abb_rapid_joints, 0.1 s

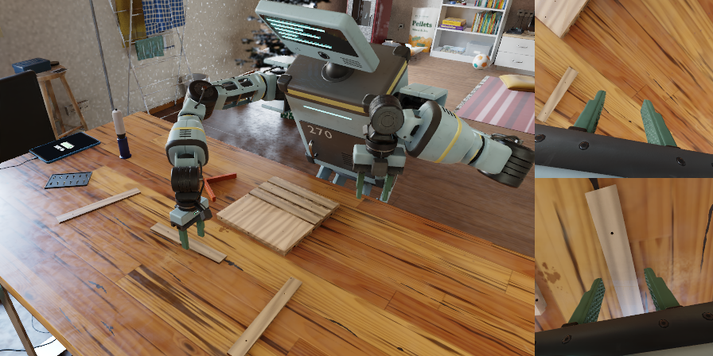R joints 126 18 -121 64 -71 66 -53, 630 -161 32, 0 1 -100, 100 6 0, 56. L joints 127 58 -72 116 -75 109 91, 432 280 268, -1 0 -100, -49 87 0, 50. Torso joints 363. Base. Camera 1238 566 818, -68 -51 -53, -60 80 1
T_ROB_R: MoveAbsJ [126.2,17.8,-121.0,64.5,-70.7,66.4,-52.7], vmax, fine, tool0;
T_ROB_R: g_MoveTo 56.4;
T_ROB_L: MoveAbsJ [127.2,58.1,-72.2,116.4,-75.2,109.2,91.1], vmax, fine, tool0;
T_ROB_L: g_MoveTo 50.4;
Set_torso [363.2];
Set_base [0.0,0.0,0.0];

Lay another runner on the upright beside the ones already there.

T_ROB_R: MoveAbsJ [124.7,17.6,-121.2,63.9,-71.3,65.3,-52.7], vmax, fine, tool0;
